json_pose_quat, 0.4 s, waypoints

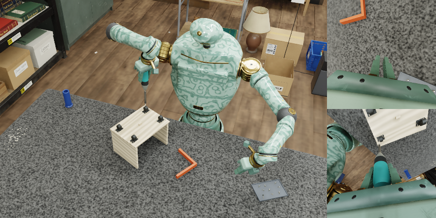R 384 -245 1123, -13 -22 -97, 86 -51 0, 37. L 573 302 852, -8 -46 -89, -61 73 -32, 11. Base. Camera 1602 268 2087, -71 -24 -66, -33 94 2
{"right": {"position": [0.384, -0.245, 1.123], "rotation": [0.065, 0.861, 0.492, -0.110], "gripper": 0.037}, "left": {"position": [0.573, 0.302, 0.852], "rotation": [0.115, 0.305, -0.922, 0.210], "gripper": 0.011}, "base": [0.000, 0.000, 0.000]}

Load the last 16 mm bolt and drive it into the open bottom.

{"right": {"position": [0.385, -0.244, 1.113], "rotation": [0.064, 0.861, 0.492, -0.111], "gripper": 0.000}, "left": {"position": [0.601, 0.393, 0.827], "rotation": [0.027, 0.191, -0.979, 0.070]}}
